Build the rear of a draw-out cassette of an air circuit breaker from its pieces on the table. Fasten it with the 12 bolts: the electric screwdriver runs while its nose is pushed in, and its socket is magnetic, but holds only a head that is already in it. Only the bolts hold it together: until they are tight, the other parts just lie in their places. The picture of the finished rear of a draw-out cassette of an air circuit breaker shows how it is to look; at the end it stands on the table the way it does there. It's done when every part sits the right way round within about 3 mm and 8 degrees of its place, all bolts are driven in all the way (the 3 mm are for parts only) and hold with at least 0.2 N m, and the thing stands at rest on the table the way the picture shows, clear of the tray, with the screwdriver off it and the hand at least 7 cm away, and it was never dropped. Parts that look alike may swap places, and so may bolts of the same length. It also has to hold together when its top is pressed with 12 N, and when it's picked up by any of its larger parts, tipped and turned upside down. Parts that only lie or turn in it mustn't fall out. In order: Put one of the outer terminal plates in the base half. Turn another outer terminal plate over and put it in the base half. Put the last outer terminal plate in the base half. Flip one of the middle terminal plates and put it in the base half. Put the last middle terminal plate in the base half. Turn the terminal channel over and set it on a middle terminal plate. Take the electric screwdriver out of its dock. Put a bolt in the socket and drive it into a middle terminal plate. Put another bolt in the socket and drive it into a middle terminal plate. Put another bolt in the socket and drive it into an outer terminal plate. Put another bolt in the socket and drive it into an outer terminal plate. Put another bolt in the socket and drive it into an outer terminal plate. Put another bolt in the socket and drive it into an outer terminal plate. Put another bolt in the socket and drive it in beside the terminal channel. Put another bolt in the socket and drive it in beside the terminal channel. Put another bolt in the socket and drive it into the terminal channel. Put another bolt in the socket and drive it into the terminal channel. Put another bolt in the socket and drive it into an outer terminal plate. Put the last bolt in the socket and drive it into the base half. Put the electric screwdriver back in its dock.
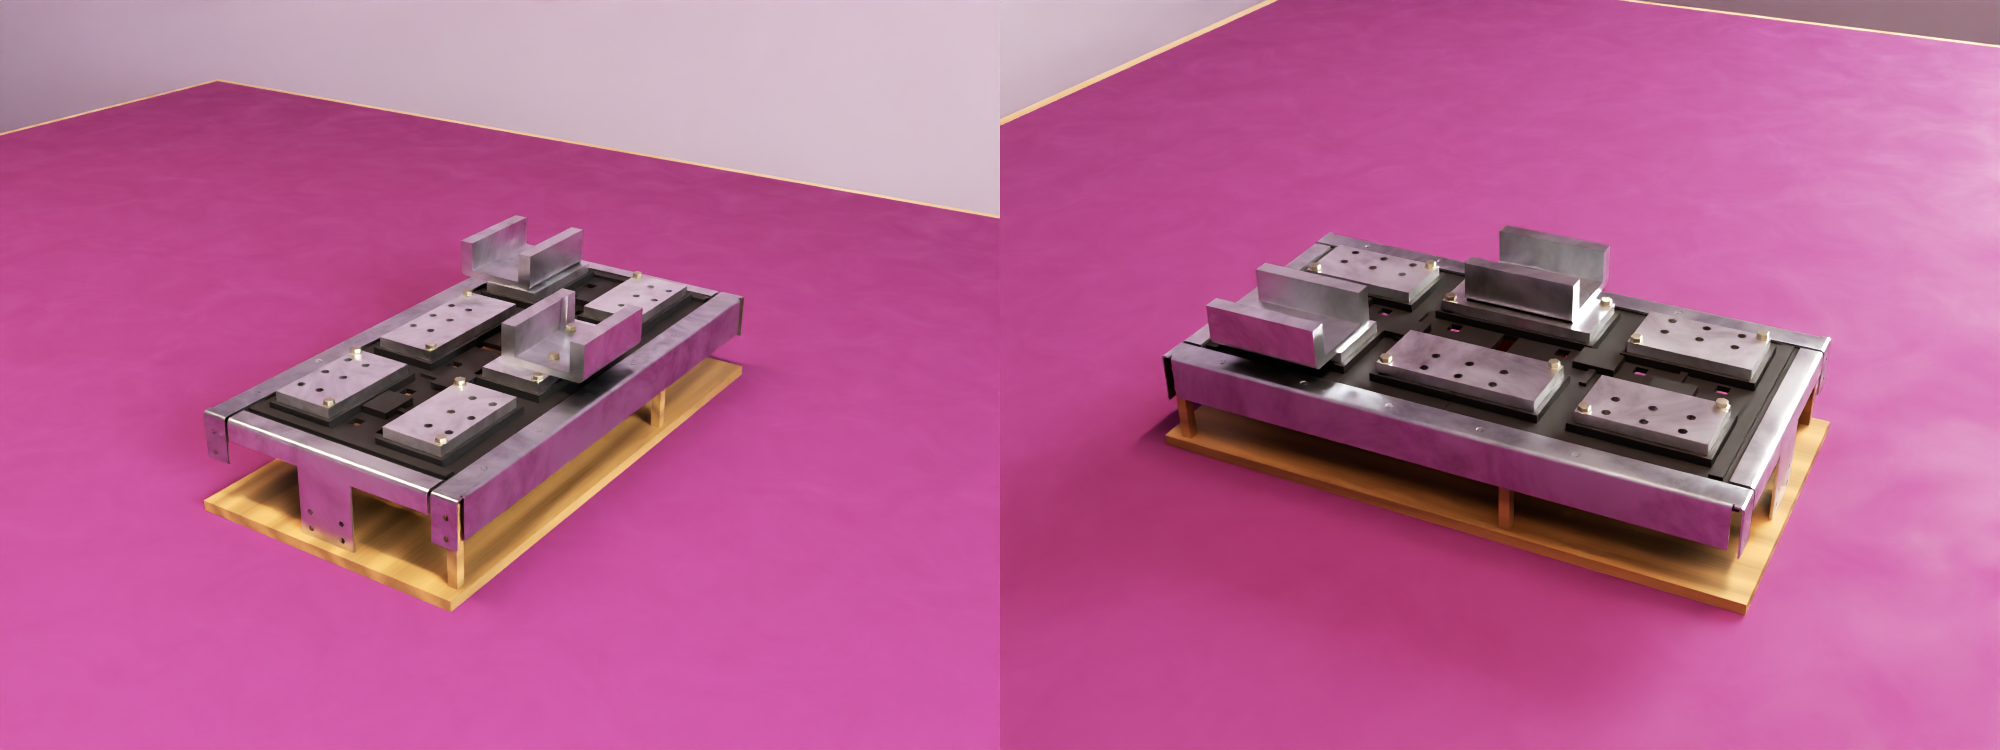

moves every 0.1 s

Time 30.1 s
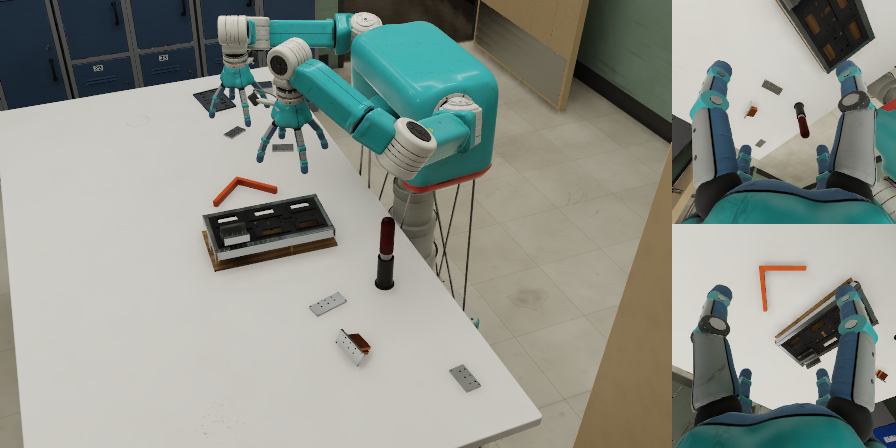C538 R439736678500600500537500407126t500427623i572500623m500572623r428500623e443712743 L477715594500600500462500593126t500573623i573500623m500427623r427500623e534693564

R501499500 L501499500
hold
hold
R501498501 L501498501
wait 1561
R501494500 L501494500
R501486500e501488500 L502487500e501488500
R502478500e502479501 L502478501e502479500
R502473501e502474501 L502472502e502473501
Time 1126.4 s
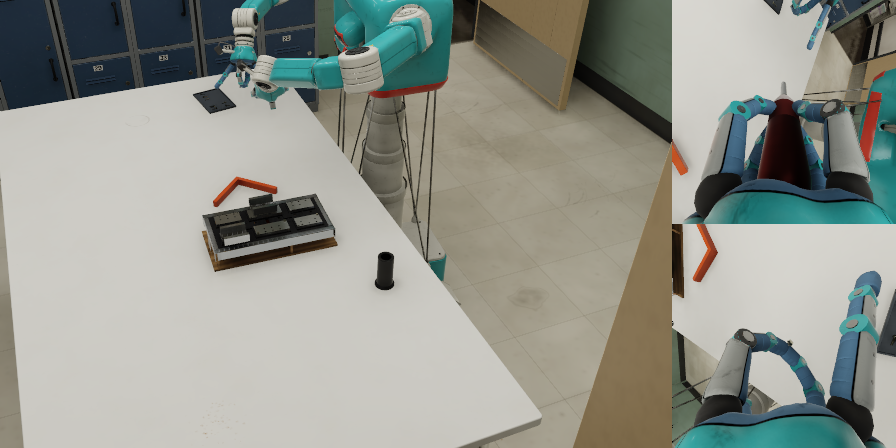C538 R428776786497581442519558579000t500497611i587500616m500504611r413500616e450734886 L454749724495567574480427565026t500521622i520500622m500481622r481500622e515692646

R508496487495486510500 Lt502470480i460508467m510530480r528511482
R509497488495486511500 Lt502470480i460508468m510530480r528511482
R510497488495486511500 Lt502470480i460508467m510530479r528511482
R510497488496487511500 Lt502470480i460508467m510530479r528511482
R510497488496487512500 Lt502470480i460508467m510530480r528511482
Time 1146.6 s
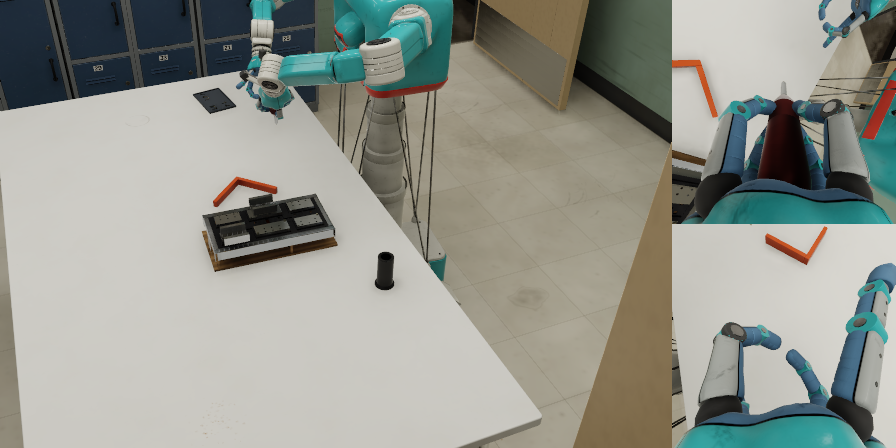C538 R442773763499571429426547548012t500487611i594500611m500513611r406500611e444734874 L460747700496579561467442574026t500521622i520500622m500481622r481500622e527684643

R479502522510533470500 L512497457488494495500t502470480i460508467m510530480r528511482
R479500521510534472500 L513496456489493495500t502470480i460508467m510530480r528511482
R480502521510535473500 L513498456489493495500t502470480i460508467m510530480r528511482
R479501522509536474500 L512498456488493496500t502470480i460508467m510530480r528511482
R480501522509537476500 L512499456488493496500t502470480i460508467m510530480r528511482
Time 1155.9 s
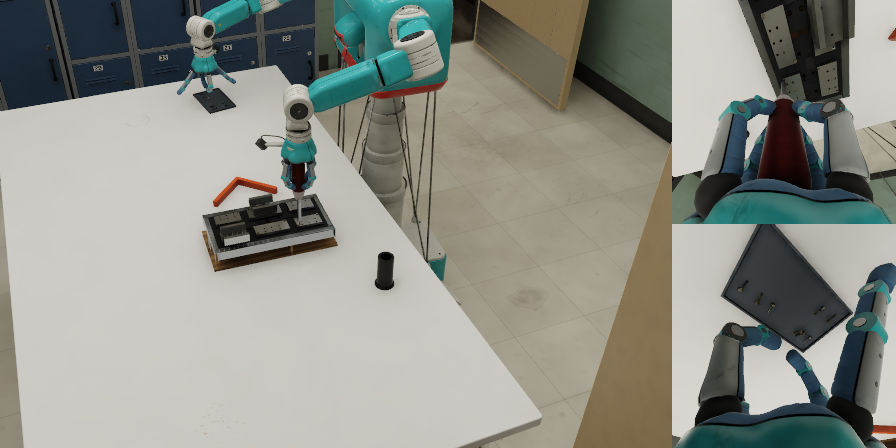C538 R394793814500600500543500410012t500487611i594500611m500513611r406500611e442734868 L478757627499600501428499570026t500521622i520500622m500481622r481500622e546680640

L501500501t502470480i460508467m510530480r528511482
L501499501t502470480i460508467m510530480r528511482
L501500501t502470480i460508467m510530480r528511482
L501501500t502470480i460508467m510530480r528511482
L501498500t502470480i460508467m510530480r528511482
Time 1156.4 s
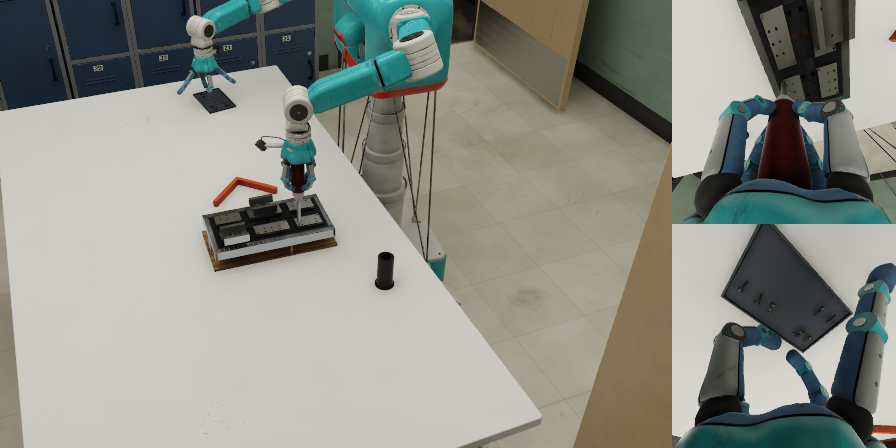C538 R394793814500600500543500410012t500487611i594500611m500513611r406500611e442734868 L478758627499600500428499570026t500521622i520500622m500481622r481500622e546681640

Lt502470480i460508468m510530480r528511482
Lt502470480i460508467m510530480r528511482
Lt502470480i460508467m510530480r528511482
Lt502470480i460508467m510530480r528511482
Lt502470480i460508467m510530480r528511482
Lt502470480i460508467m510530480r528511482
Lt502470480i460508467m510530480r528511482
Lt502470480i460508467m510530480r528511482
Lt502470480i460508468m510530480r528511482
Lt502470480i460508468m510530480r528511482
Lt502470480i460508467m510530480r528511482
Lt502470480i460508467m510530480r528511482
Lt502470480i460508467m510530480r528511482
Lt502470480i460508468m510530480r528511482
Lt502470480i460508468m510530480r528511482
Lt502470480i460508468m510530480r528511482
Lt502470480i460508467m510530480r528511482
Lt502470480i460508467m510530480r528511482
Lt502470480i460508468m510530480r528511482
Lt502470480i460508468m510530480r528511482
Lt502470480i460508468m510530480r528511482
Lt502470480i460508467m510530480r528511482
Lt502470480i460508467m510530480r528511482
Lt502470480i460508468m510530480r528511482
Lt502470480i460508468m510530480r528511482
Lt502470480i460508468m510530480r528511482
Lt502470480i460508468m510530480r528511482
Lt502470480i460508468m510530480r528511482
Lt502470480i460508468m510530480r528511482
Lt502470480i460508468m510530480r528511482
Lt502470480i460508468m510530480r528511482
Lt502470480i460508468m510530480r528511482
Lt502470480i460508468m510530480r528511482
Lt502470480i460508468m510530480r528511482
Lt502470480i460508468m510530480r528511482
Lt502470480i460508468m510530480r528511482
Lt502470480i460508468m510530480r528511482
Lt502470480i460508468m510530480r528511482
Lt502470480i460508468m510530480r528511482
Lt502470480i460508468m510530480r528511482
Lt502470480i460508468m510530480r528511482
Lt502470480i460508468m510530480r528511482
Lt502470480i460508468m510530480r528511482
Lt502470480i460508468m510530480r528511482
Lt502470480i460508468m510530480r528511482
Lt502470480i460508468m510530480r528511482
Lt502470480i460508468m510530480r528511482
Lt502470480i460508468m510530480r528511482
Lt502470480i460508468m510530480r528511482
Lt502470480i460508468m510530480r528511482
Lt502470480i460508468m510530480r528511482
Lt502470480i460508468m510530480r528511482
Lt502470480i460508468m510530480r528511482
Lt502470480i460508468m510530480r528511482
Lt502470480i460508468m510530480r528511482
Lt502470480i460508468m510530480r528511482
Lt502470480i460508468m510530480r528511482
Lt502470480i460508468m510530480r528511482
Lt502470480i460508468m510530480r528511482
Lt502470480i460508468m510530480r528511482
Lt502470480i460508468m510530480r528511482
Lt502470480i460508468m510530480r528511482
Lt502470480i460508468m510530480r528511482
Lt502470480i460508468m510530480r528511482
L501497501t502470480i460508468m510530480r528511482
Lt502470480i460508468m510530480r528511482
L501496501t502470480i460508468m510530480r528511482
L501495501t502470480i460508468m510530480r528511482
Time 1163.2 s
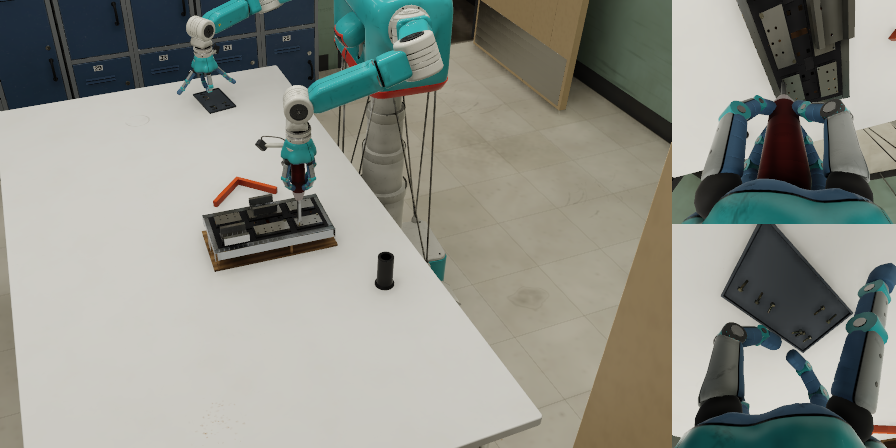C538 R394793814500600500543500410012t500487611i594500611m500513611r406500611e442734868 L478758627499600501428499570026t500521622i520500622m500481622r481500622e546680640

Lt502470480i460508467m510530480r528511482
L500497500t502470480i460508467m510530480r528511482
L500499500t502470480i460508468m510530480r528511482
L501500501t502470480i460508468m510530480r528511482
Lt502470480i460508468m510530480r528511482
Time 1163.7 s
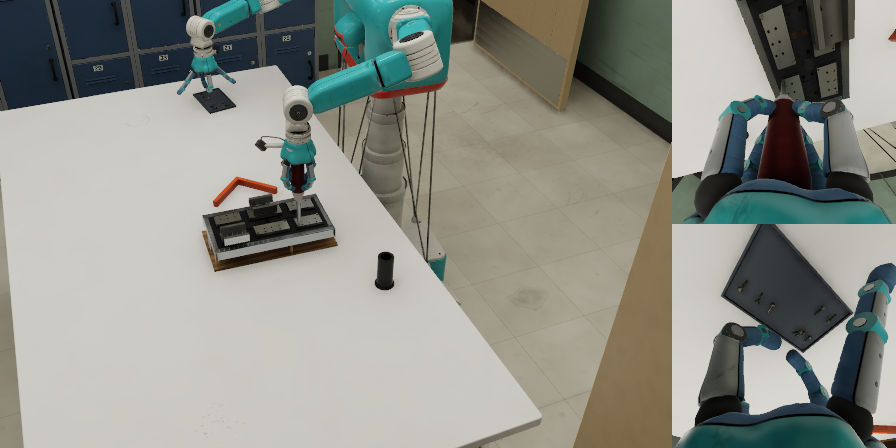C538 R394793814500600500543500410012t500487611i594500611m500513611r406500611e442734868 L478758628499600501428499570026t500521622i520500622m500481622r481500622e546681640

L502499501t502470480i460508468m510530480r528511482
L501500500t502470480i460508468m511530480r528511482
L501501500t502470480i460508468m511530480r528511482
L501501501t502470480i460508468m511530480r528511482
L501501501t502470480i460508468m511530480r528511482
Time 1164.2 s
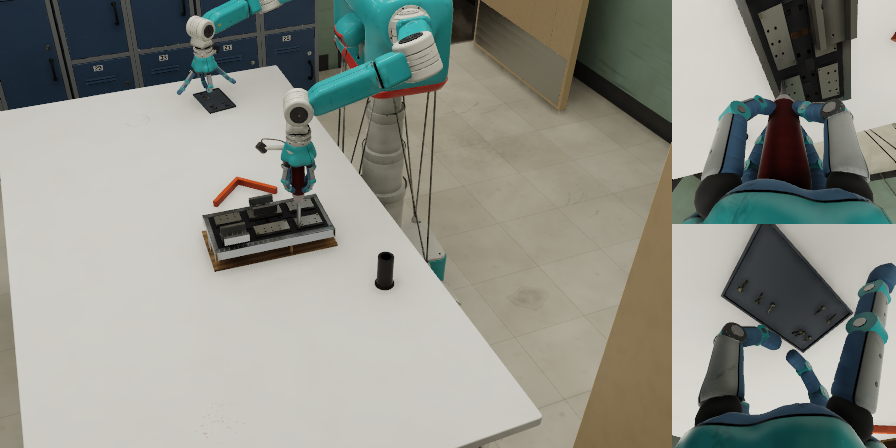C538 R394793814500600500543500410012t500487611i594500611m500513611r406500611e442734868 L478760628499600500428499570026t500521622i520500622m500481622r481500622e546681640

L501500501t502470480i460508468m511530480r528511482
L501500501t502470480i460508468m511530480r528511482
L501498500t502470480i460508468m511530480r528511482
Lt502470480i460508468m511530480r528511482
Lt502470480i460508468m511530480r528511482
Lt502470480i460508468m511530480r528511482
Lt502470480i460508468m511530480r528511482
Lt502470480i460508468m511530480r528511482
Lt502470480i460508468m511530480r528511482
Lt502470480i460508468m511530480r528511482
Lt502470480i460508468m511530480r528511482
L501499501t502470480i460508468m511530480r528511482
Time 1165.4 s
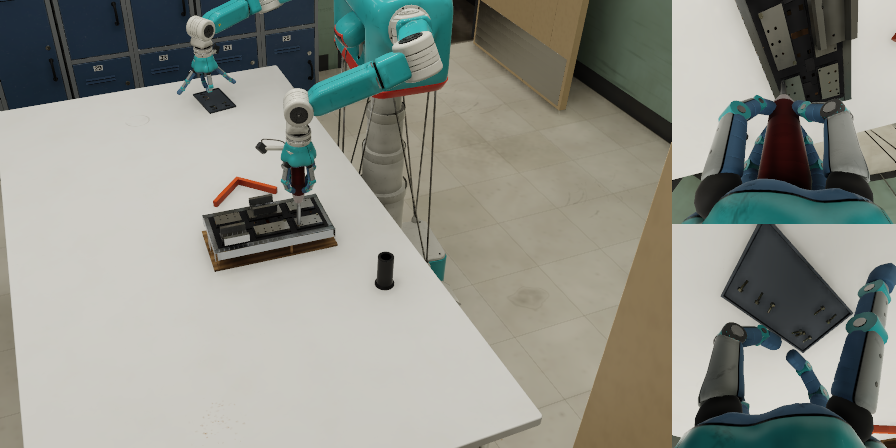C538 R394793814500600500543500410012t500487611i594500611m500513611r406500611e442734868 L478760627498600500428499570026t500521622i520500622m500481622r481500622e546681640

L501502501t502470480i460508468m511530480r528511482
L501503501t502470480i460508468m511530480r528511482
L501504500t502470480i460508468m511530480r528511482
Lt502470480i460508468m511530480r528511482
Lt502470480i460508468m510530480r528511482
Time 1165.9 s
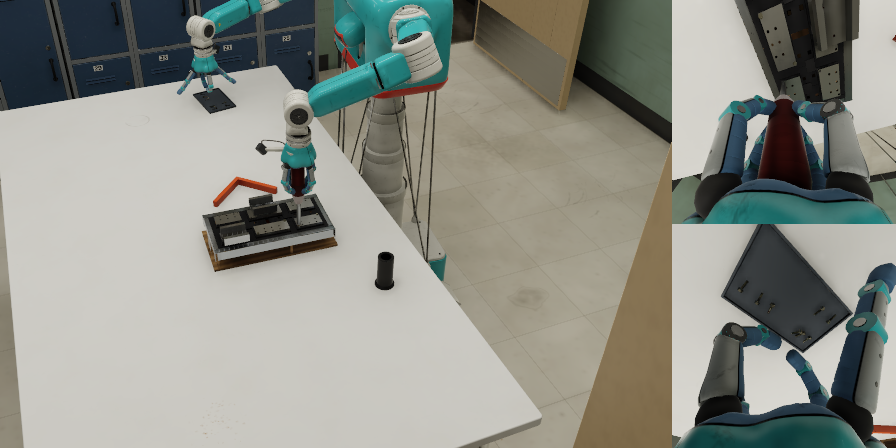C538 R394793814500600500543500410012t500487611i594500611m500513611r406500611e442734868 L478761628498600500428499570026t500521622i520500622m500481622r481500622e545681640

Lt502470480i460508468m511530480r528511482
Lt502470480i460508468m511530480r528511482
Lt502470480i460508468m511530480r528511482
L501503501t502470480i460508468m511530480r528511482e500507498
L501504501t502470480i460508468m511530480r528511482
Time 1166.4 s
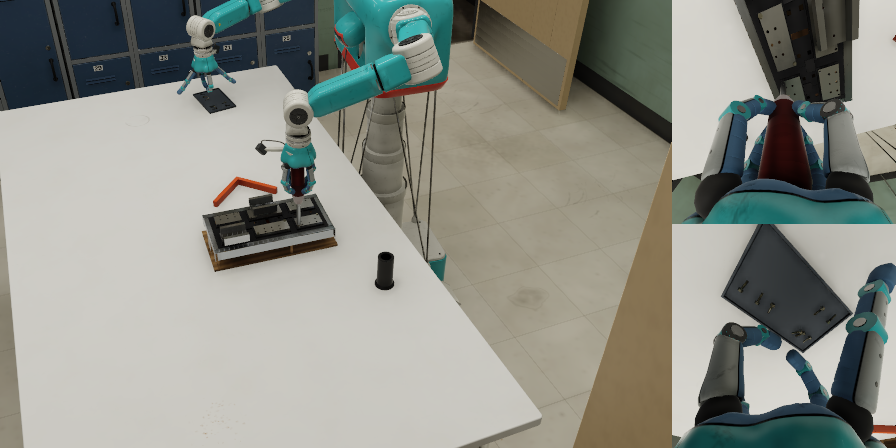C538 R394793814500600500543500410012t500487611i594500611m500513611r406500611e442733868 L478761628498600500428499570026t500521622i520500622m500481622r481500622e546682640

L501505500t502470480i460508468m511530480r528511482
Lt502470480i460508468m511530480r528511482
L501504501t502470480i460508468m511530480r528511482
L501505500t502470480i460508468m511530480r528511482
Lt502470480i460508468m511530480r528511482
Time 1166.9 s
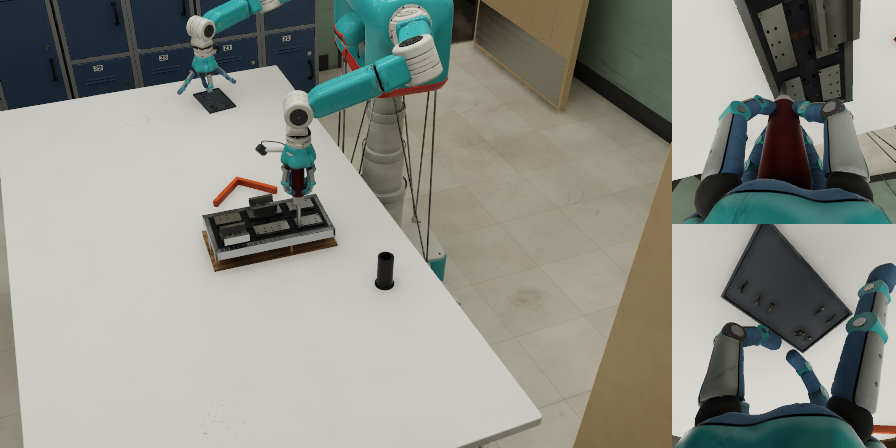C538 R394793815500600500543500410012t500487611i594500611m500513611r406500611e442733868 L478761628498600500428499570026t500521622i520500622m500481622r481500622e546683640

Lt502470480i460508468m511530480r528511482
Lt502470480i460508468m511530480r528511482
L501505501t502470480i460508468m511530480r528511482
Lt502470480i460508468m511530480r528511482
Lt502470480i460508468m511530480r528511482
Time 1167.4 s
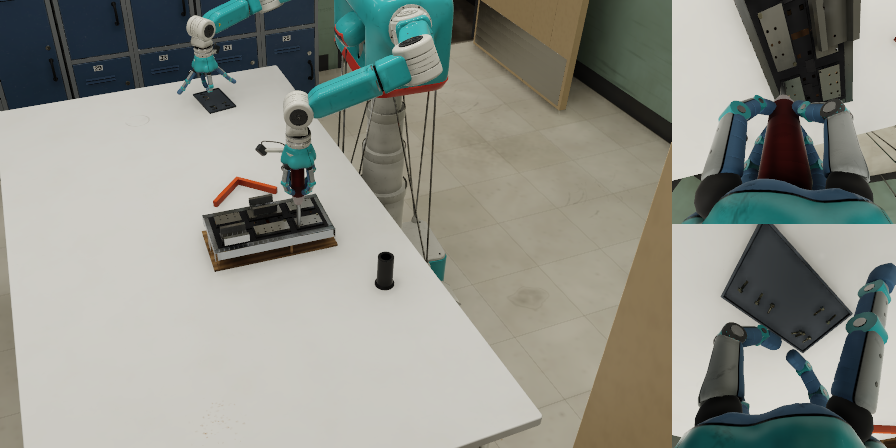C538 R394793815500600500543500410012t500487611i594500611m500513611r406500611e442733868 L478762628498600500428499570026t500521622i520500622m500481622r481500622e546683640

L501505500t502470480i460508468m511530480r528511482
Lt502470480i460508468m511530480r528511482
Lt502470480i460508468m511530480r528511482
L501506500t502470480i460508468m511530480r528511482
Lt502470480i460508468m511530480r528511482
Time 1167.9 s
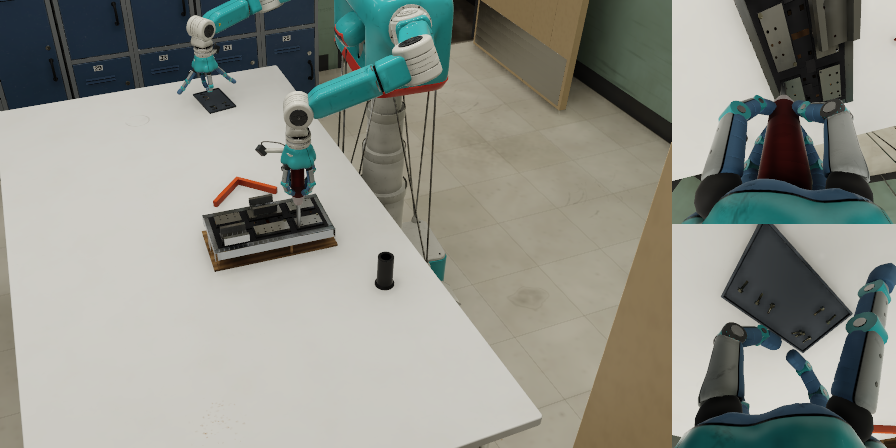C538 R394793815500600500543500410012t500487611i594500611m500513611r406500611e442733868 L478762628498600500428499570026t500521622i520500622m500481622r481500622e546683640

Lt502470480i460508468m511530480r528511482
Lt502470480i460508468m511530480r528511482
Lt502470480i460508468m511530480r528511482
Lt502470480i460508468m511530481r528511482
Lt502470480i460508468m511530481r528511482
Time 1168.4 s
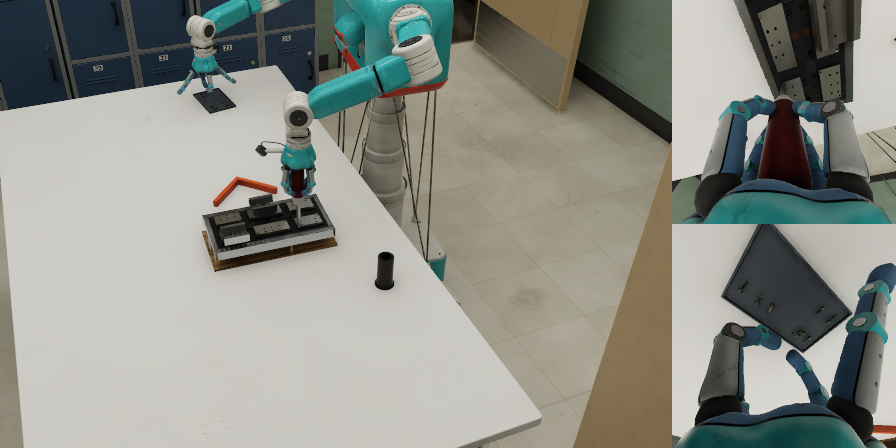C538 R394793815500600500543500410012t500487611i594500611m500513611r406500611e442733868 L478762628498600500428499570026t500521622i520500622m500481622r481500622e545683640

Lt502470480i460508468m511530480r528511482
Lt502470480i460508468m511530480r528511482
L502506501t502470480i460508468m511530480r528511482
Lt502470480i460508468m511530481r528511482
Lt502470480i460508468m511530481r528511483
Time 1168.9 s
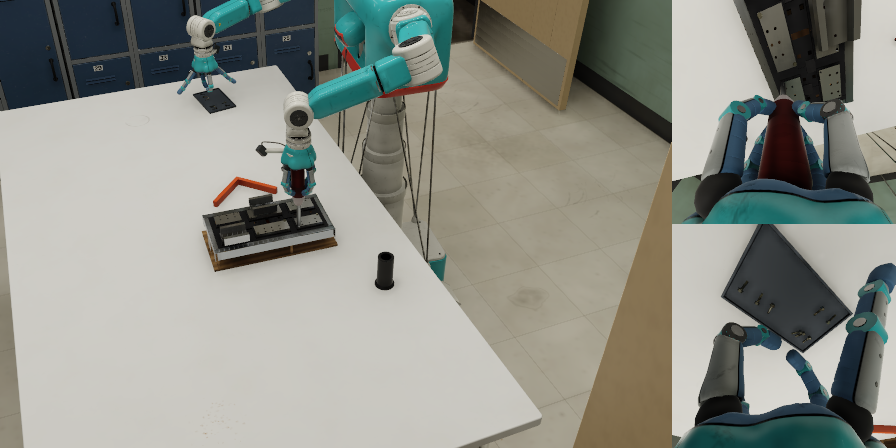C538 R394793815500600500543500410012t500487611i594500611m500513611r406500611e442733868 L478762628498600500428499570026t500521622i520500622m500481622r481500622e546683640

L501505500t502470480i460508468m511530481r528511483
L501506500t502470480i460508468m511530480r528511482
Lt502470480i460508468m511530481r528511482
Lt502470480i460508468m511530481r528511482
Lt502470479i460508467m511530480r528511482
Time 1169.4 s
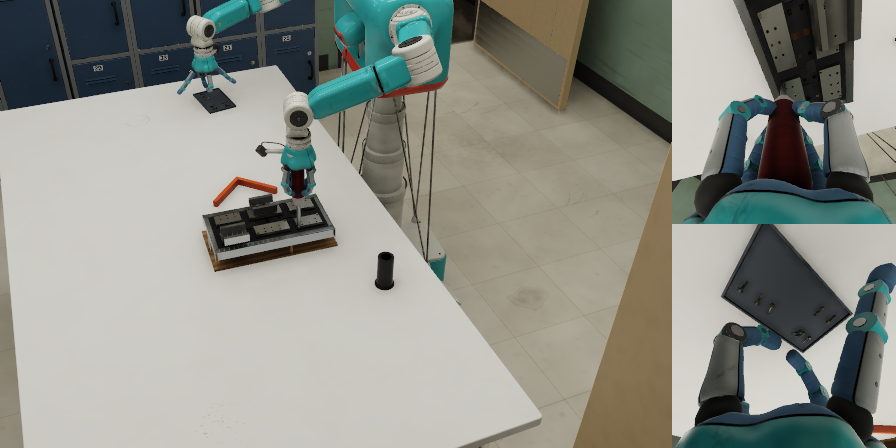C538 R394793815500600500543500410012t500487611i594500611m500513611r406500611e442733868 L478762628498600500428499570026t500521622i520500622m500481622r481500622e545683640

Lt502470479i460508467m511530480r528511482
Lt502470480i460508468m511530481r528511482
Lt502470480i460508468m511530481r528511482
Lt502470480i460508468m511530480r528511482
L501506500t502470480i460508468m511530480r528511482
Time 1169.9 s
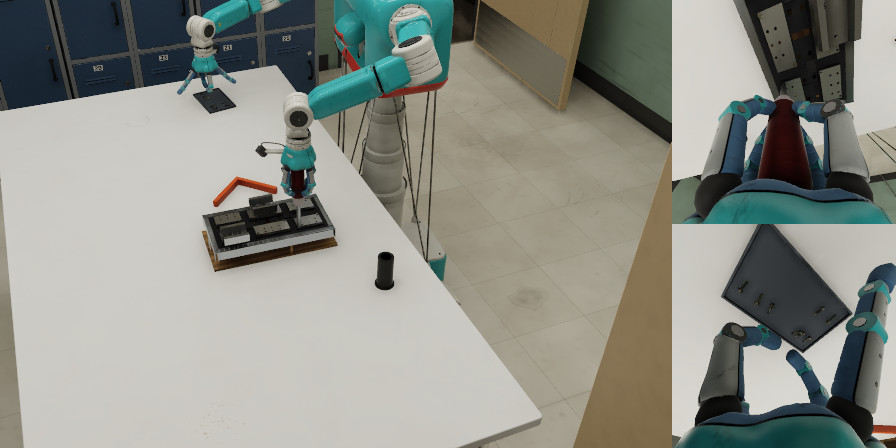C538 R394793815500600500543500410012t500487611i594500611m500513611r406500611e442733868 L478762627498600500428499569026t500520622i520500622m500481622r481500622e545683640

Lt502470480i460508468m511530480r528511482
L502506501t502470479i458507463m510530480r529510482
Lt502471480i460508468m510531480r528510482
Lt502471480i460508468m510530480r528510482
Lt502470480i460508468m510530480r528510482
Lt502470480i460508468m510530480r528510482
Lt502470480i460508468m510530480r528510482
Lt502470480i460508468m510530480r528510482
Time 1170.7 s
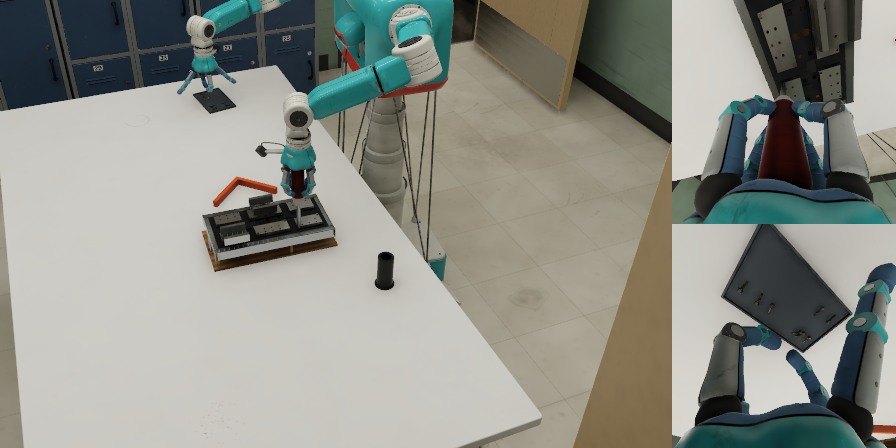C538 R394793815500600500543500410012t500487611i594500611m500513611r406500611e442733868 L478762628498600500428499570026t500521622i520500622m500481622r481500622e545683640

Lt502470480i460508468m510530480r528510482
Lt502470480i460508468m510530480r528510482
Lt502470480i460508468m510530480r528510482
Lt502470480i460508468m510530480r528510482
Lt502470480i460508468m510530480r528510482
Lt502470480i460508468m510530480r528510482
R501499498500503500500 Lt502470480i460508468m510530480r528510482
R502500496500506500500 Lt502470480i460508468m510530480r528510482
R504502493500512500500 Lt502470480i460508468m510530480r528510482
R506504489500519500500 Lt502470480i460508468m510530480r528510482
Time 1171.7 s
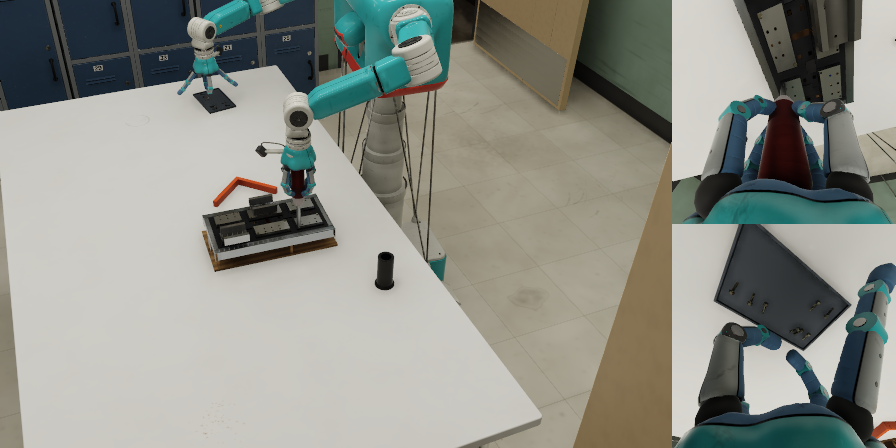C538 R395794813500600500530500405012t500487611i594500611m500513611r406500611e443734867 L478762628498600500428499570026t500521622i520500622m500481622r481500622e545683640

R507507487500522500500 Lt502470480i460508468m510530480r528510482
R507509488500521500500 Lt502470480i460508468m510530480r528510482
R505512491500516500500 Lt502470480i460508468m510530480r528510482
R502515495500510500500 Lt502470480i460508468m510530480r528510482
R501515497500505500500 Lt502470480i460508468m510530480r528510482
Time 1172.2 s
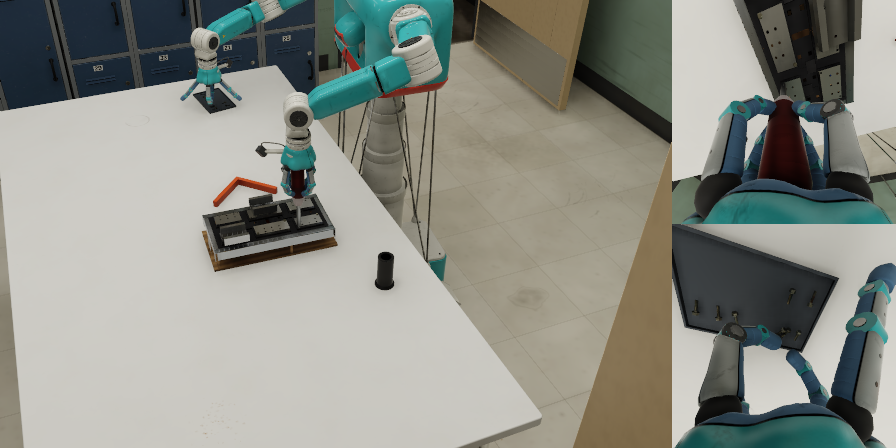C538 R398801808500600500501500400012t500487611i594500611m500513611r406500611e444739863 L478762628498600500428499570026t500521622i520500622m500481622r481500622e545683640

R501514498 Lt502470480i460508468m510530480r528510482
R501511500 Lt502470480i460508468m510530480r528510482
R501507500 Lt502470480i460508468m510530480r528510482
R500504500 Lt502470480i460508468m510530480r528510482
Lt502470480i460508468m510530480r528510482
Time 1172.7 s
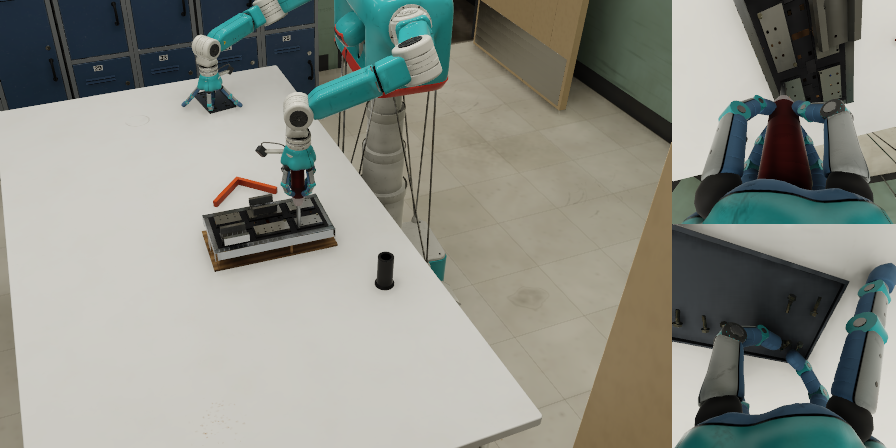C538 R398806808500600499501499400012t500487611i594500611m500512610r406500611e445741862 L478762628498600500428499570026t500521622i520500622m500481622r481500622e545683640

R500500500 Lt502470480i460508468m510530480r528510482
Rm500501501 Lt502470480i460508468m510530480r528510482
Lt502470480i460508468m510530480r528510482
Lt502470480i460508468m510530480r528510482
Lt502470480i460508468m510530480r528510482
